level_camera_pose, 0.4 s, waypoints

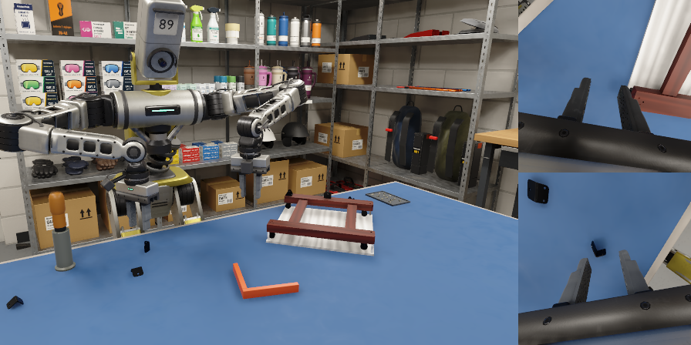R -324 425 1001, 0 100 0, -89 0 45, 39. L -20 381 1146, 2 100 4, 96 -1 -28, 37. Base. Camera 507, 0 26 96, 100 -1 0
R419606500500600500411500545039 L495595536502600504596499472037 B500500500

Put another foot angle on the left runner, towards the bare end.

R423611503500600500408500539039
